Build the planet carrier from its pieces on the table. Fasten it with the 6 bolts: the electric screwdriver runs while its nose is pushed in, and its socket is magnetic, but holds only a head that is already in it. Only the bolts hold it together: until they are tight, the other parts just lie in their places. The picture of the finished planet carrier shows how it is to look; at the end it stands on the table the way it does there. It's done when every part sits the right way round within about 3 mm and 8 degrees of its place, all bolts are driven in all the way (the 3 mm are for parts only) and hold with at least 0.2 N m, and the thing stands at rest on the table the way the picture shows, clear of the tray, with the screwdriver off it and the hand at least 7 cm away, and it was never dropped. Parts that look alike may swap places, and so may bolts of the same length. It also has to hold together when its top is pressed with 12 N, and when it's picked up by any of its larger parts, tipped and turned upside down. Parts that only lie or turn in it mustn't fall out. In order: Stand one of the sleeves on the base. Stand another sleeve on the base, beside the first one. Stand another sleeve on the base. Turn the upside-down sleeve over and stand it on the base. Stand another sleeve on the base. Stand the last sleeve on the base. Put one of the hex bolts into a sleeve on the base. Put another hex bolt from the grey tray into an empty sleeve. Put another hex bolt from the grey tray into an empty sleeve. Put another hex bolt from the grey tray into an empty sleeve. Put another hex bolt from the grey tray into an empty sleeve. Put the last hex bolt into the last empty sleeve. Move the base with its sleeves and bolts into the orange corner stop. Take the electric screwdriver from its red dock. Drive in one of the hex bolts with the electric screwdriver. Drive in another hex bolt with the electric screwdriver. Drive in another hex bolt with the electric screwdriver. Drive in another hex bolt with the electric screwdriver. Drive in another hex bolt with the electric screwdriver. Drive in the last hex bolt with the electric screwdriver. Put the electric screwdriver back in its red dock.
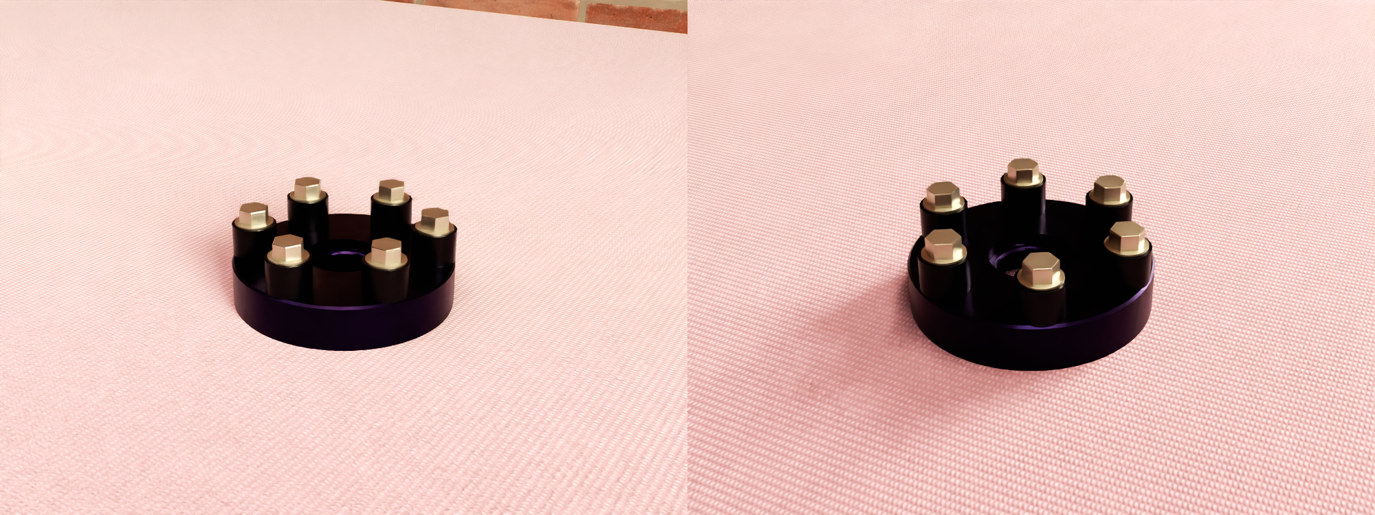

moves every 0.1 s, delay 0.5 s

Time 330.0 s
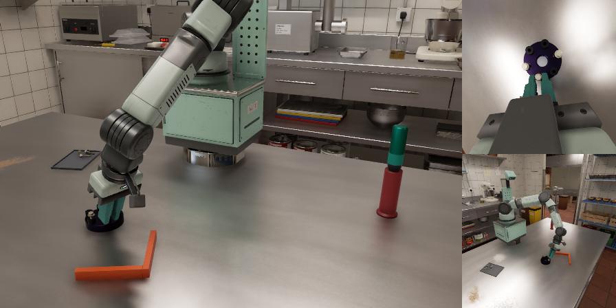C522 R433614443468591527566501575013e495506470

hold
hold
hold
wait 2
R500498500
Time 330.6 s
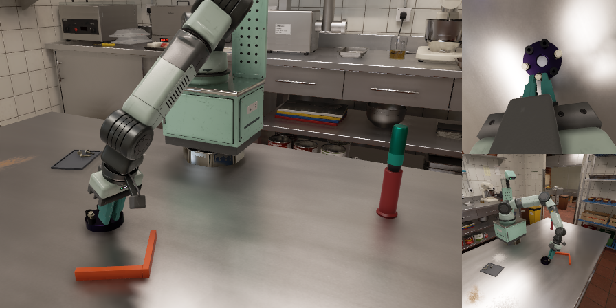C522 R433614443468591527566501575013e495506470

R501495499
R501494499
R501494499
R501494499
R501494499
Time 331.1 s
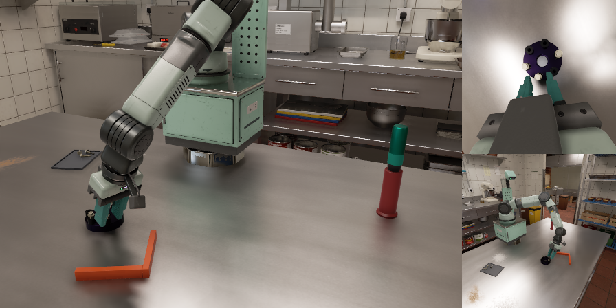C522 R433614443468591527566501575030e495506470

R501495499
R501495499
R501495500
hold
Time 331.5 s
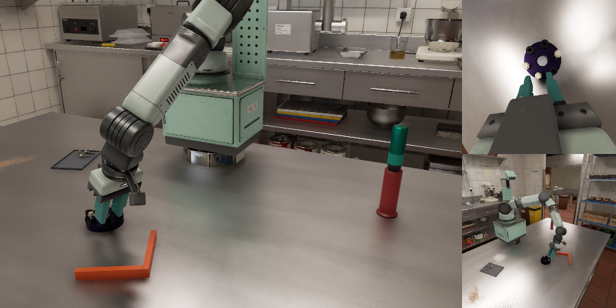C522 R434612442468591527566501575030e495505471

R500499500
hold
hold
hold
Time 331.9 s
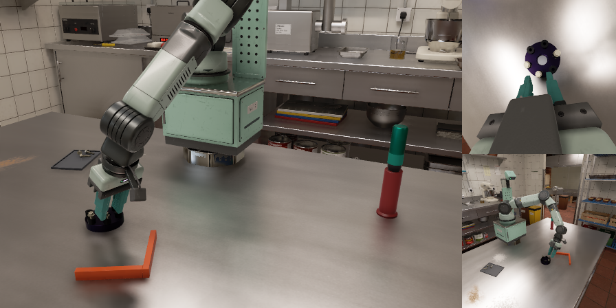C522 R434610442468591527566501575030e496503471

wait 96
R500498500
R500492502497499497500
R499486507494498493500
R493483519491497489500
R488483531489496487492
R484486541489496487500
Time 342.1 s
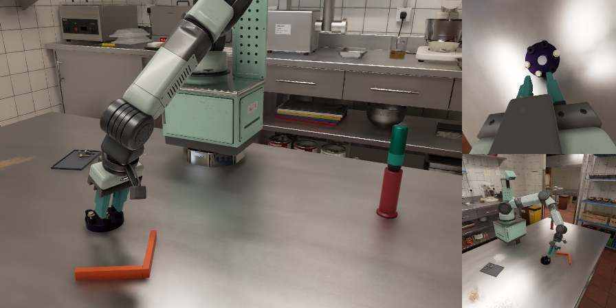C522 R434609442468591527566501575030e496503471

R482489547490496487500
R481492550492496488500
R480493551493497489500
R482496549493497490500
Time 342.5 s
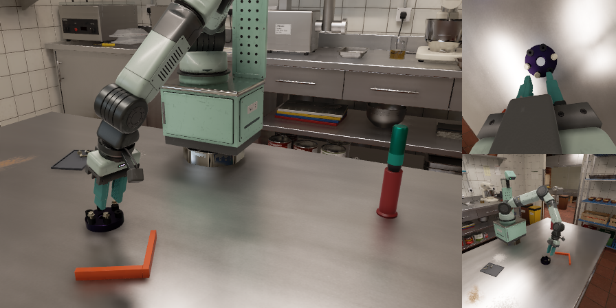C522 R433604446476595519564501577030e490491474

R480498551494498490500
R479499551494498491500
R479500550494497491500
R479501551494497491500
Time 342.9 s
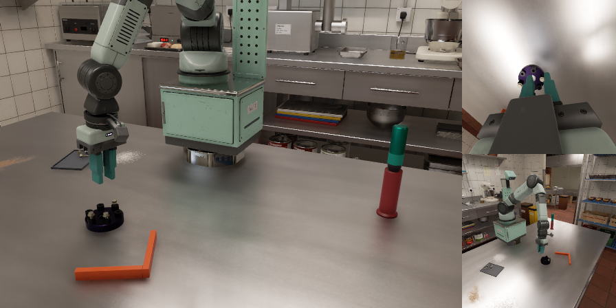C522 R426599465493600504560501580022e465471487

R480502551495498490500
R479503552495498490500
R479504550494498491500
R479505551494498491500
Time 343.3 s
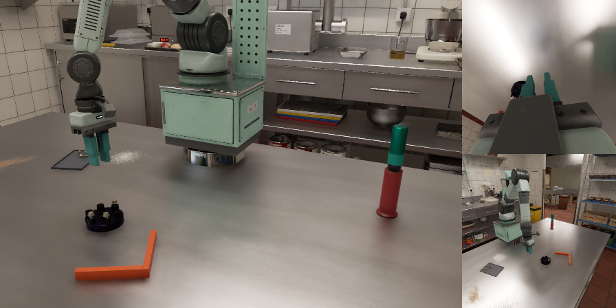C522 R418598485507600494557501582022e438464505

R480506551495497490500
R480508550495497490500
R480510550494497489500
R480513549494497488500
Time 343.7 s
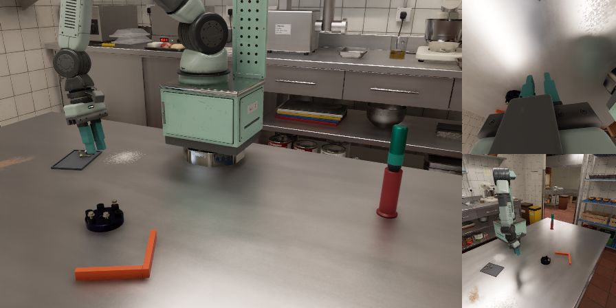C522 R409599507521597486554500584022e419464527

R481515546494497487500
R483517542493497486500
R486519534493496486500
R492519521494496488500
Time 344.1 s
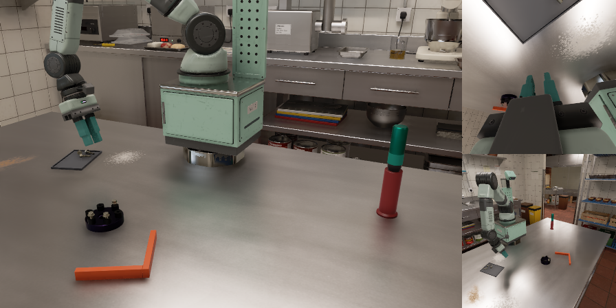C522 R400601528534592479551501586022e407470544

R497516511495497490500
R499509505497499494500
hold
R500501500
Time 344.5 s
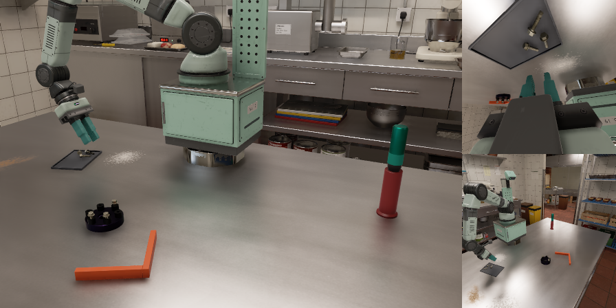C522 R392607547552581472547500588022e397486558

hold
hold
hold
hold
